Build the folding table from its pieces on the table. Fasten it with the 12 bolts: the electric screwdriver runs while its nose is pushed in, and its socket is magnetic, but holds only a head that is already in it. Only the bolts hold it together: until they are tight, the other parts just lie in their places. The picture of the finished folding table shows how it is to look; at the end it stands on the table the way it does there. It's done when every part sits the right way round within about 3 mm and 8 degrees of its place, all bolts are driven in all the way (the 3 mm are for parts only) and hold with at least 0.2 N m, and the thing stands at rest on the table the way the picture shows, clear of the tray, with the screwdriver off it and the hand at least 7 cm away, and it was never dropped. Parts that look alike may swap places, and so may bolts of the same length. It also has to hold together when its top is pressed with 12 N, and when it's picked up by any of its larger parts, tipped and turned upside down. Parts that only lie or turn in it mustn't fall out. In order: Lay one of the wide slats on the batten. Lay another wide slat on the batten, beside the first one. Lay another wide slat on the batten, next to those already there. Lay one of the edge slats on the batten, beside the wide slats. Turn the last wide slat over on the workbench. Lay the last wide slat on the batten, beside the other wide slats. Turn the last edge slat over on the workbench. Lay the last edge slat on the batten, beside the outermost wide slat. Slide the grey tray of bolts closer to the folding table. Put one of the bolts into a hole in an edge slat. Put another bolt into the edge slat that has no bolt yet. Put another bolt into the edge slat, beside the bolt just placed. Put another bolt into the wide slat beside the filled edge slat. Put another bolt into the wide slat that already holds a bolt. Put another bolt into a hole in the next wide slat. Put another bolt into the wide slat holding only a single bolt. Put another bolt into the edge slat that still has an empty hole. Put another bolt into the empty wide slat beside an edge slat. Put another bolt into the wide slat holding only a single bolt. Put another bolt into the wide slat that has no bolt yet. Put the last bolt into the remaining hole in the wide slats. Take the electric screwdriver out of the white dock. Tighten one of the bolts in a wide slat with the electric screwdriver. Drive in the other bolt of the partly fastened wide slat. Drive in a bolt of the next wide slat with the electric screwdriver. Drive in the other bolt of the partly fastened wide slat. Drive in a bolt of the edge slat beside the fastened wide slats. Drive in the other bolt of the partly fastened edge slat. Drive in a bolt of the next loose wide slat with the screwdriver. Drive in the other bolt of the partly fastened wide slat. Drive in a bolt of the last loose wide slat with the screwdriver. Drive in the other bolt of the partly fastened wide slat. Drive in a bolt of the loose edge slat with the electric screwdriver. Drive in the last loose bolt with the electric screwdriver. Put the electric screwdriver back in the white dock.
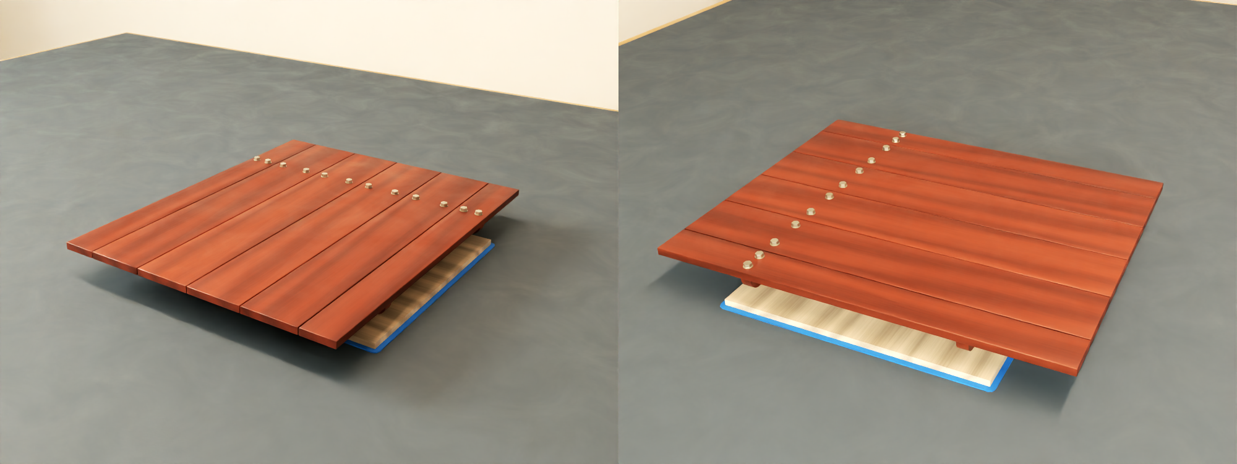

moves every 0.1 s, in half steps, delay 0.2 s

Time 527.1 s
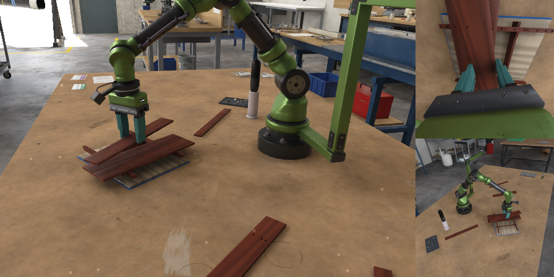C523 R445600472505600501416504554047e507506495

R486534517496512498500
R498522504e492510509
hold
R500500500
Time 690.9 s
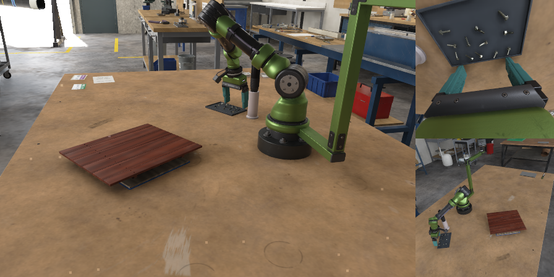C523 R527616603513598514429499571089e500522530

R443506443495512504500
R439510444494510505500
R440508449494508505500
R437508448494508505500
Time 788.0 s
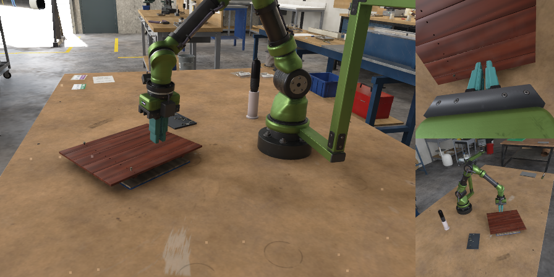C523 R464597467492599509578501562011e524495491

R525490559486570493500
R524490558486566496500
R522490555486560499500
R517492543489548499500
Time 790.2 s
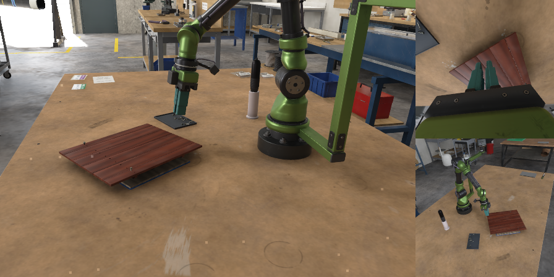C523 R476590500485599494537500407011e547487501

R509496536502584509500
R509498539502584509500
R506500539503582510500
R504502543508582509500
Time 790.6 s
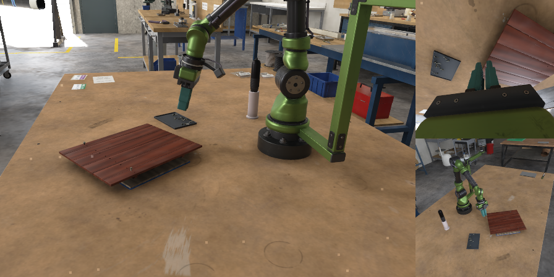C523 R478589508478597506476500403011e553486501

R501506546509584508500
R501510548509584508500
R499512550512584508500
R495512551515582506500
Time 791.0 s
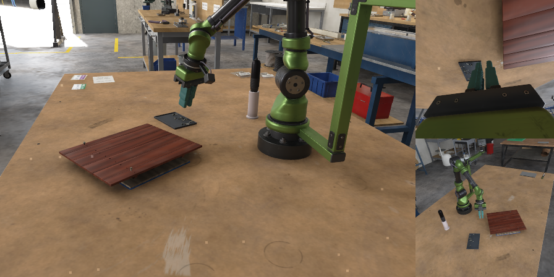C523 R479589517481595524425501434011e551486501

R495516551517582504500
R494522556517582502500
R494526565517582499500
R493530568517582496500
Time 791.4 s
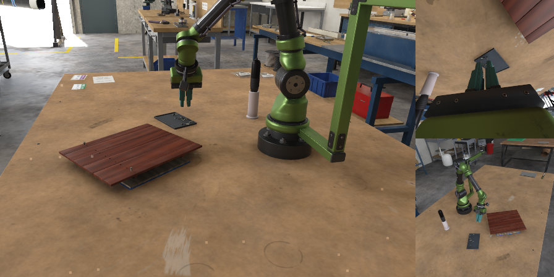C523 R478592528497591541400501491011e539488501

R492534566518580493500
R494536565516580492500
R494536565515580490500
R492534563513576487500
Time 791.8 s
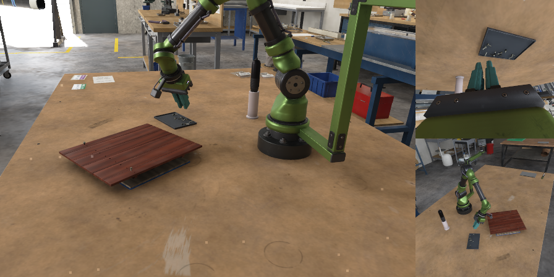C523 R477599542527585545414501550011e517498502

R493532560510572484500
R494534546507556489500
R494538528503534495500
R496526514502514499500
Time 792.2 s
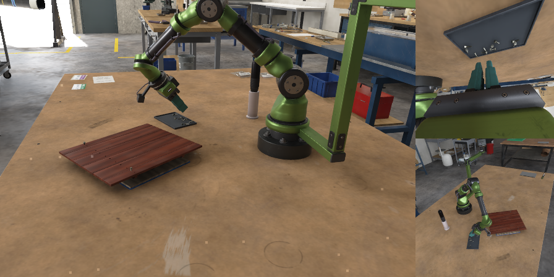C523 R475606556558576528456501590011e497517509

R498510504500504500500
R498502501500500500500
hold
hold
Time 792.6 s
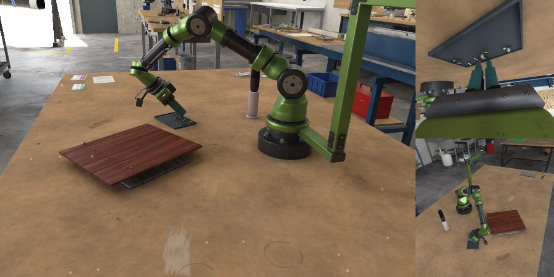C523 R475611560564574519471501596011e492525514

hold
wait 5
R499502498
R496508495
R495512494
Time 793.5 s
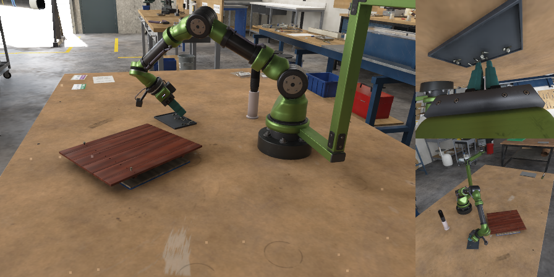C523 R474612560564574519471501596011e492525514

R496514495
R497512500
R498510501
hold
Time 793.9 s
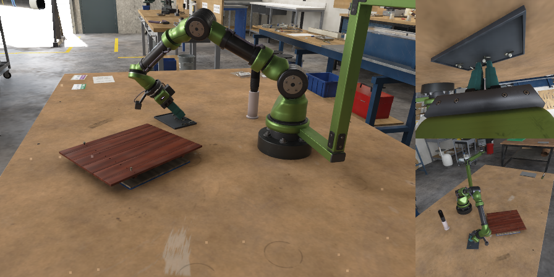C523 R474614559564574519471501596011e491527514

R500502500
R500502500500500500489
hold
hold
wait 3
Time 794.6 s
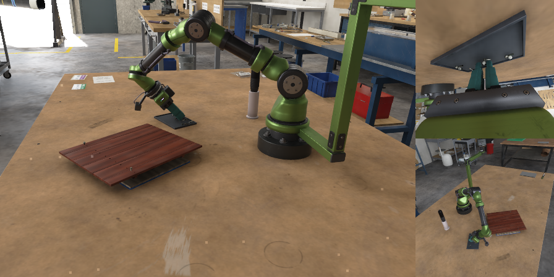C523 R473615559564574519471500596011e491528514

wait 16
R501492494498494501500
R499474486498484504500e520462486
R496462473498466507500
R492468452495444509500
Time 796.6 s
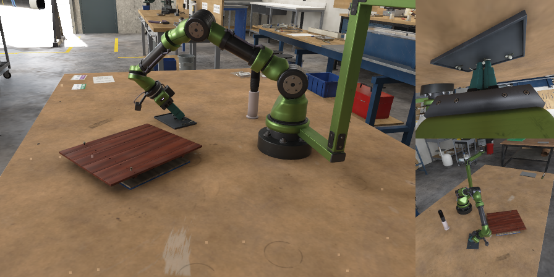C523 R473614559564574520469501595006e491527514

R490480438492428512500
R488484435489422512500
R489488436486420511500
R490492438485420510500
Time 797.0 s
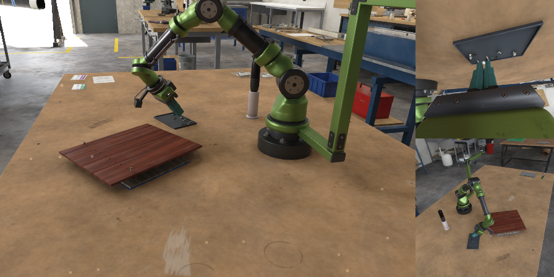C523 R472608550546580539436500576006e501512504

R490494438482422507500e566452495
R489490436483422504500
R490488438483422501500
R489492436483420498500
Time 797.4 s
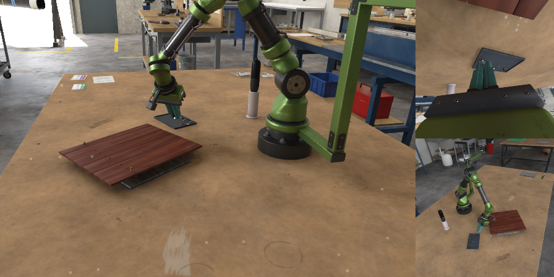C523 R470606536513587548403500526006e515499499

R489494439483422496500
R490492441482422494500
R492492440482422491500
R492496440485420489500
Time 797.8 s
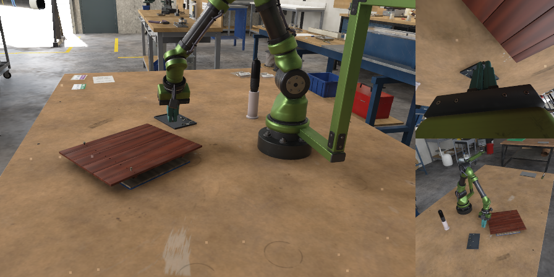C523 R467604522488592536406501467006e527493500

R492498440489420486500
R489498439491420486500
R489500439493420485500
R488500438493418482500e476512527
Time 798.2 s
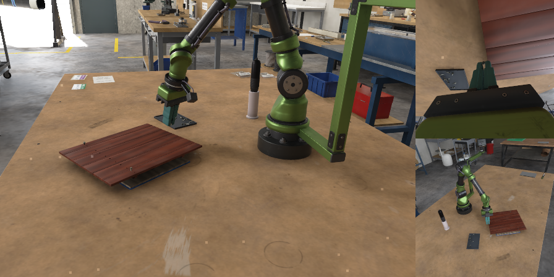C523 R466603509480597515441501420006e531491504

R488500435496418483500
R488502435499420483500
R489502434502420483500
R489502434504420483500
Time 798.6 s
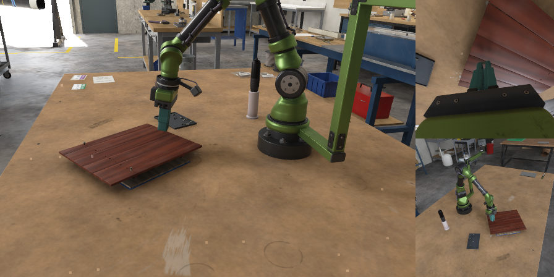C523 R463603497486599502490500401006e526493509

R489502434509420485500
R488504432510420487500
R488502429511420488500
R489500426512420490500
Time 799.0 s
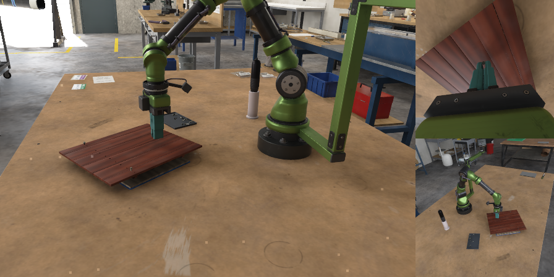C523 R461603481501600501554500416006e516499508

R491498422515420493500e460532458
R491498422516420494500
R489498421517420496500
R491496417517422499500
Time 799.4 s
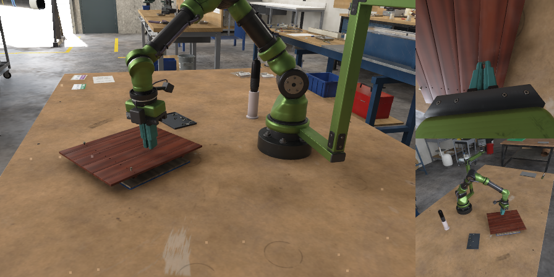C523 R459603467505599510589500455006e507506500

R492496418517422502500
R490500425515424506500
R492508440512436505500
R495516460508458504500
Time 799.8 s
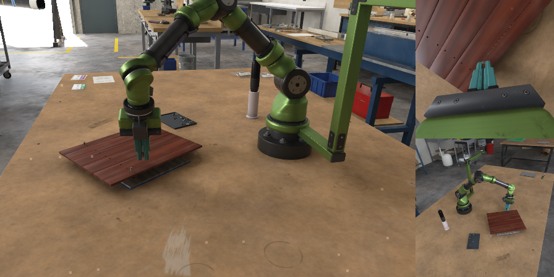C523 R457602447495596526598500521006e503511486

R496516480504476502500
R499510493
hold
R500500500
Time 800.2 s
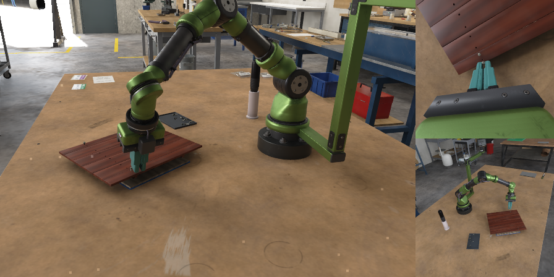C523 R455605438483594529585500553006e502514479

hold
R500500500500500500500
R500500500
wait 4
R498504504
R496510508
R496510508
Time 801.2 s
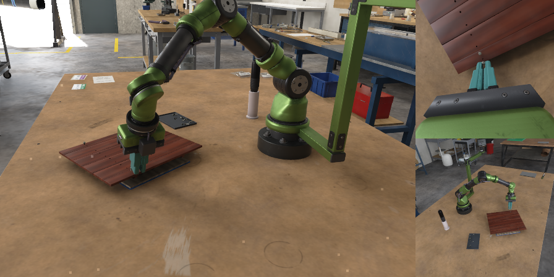C523 R455605437482594528584500554006e502514479

R497508505
R497506505
R497506503
hold
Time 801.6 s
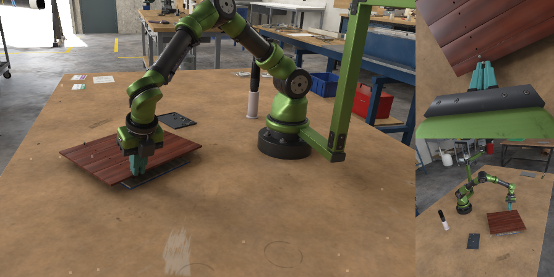C523 R454607439482594528584500554006e502515480

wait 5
R500504503
R497504505
R495504507
R495504507
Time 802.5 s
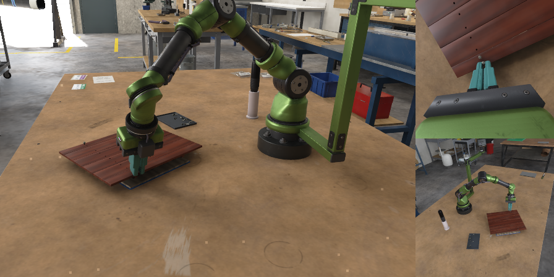C523 R454607439482594528584500554006e502515480

hold
R497504505
R497504503
hold
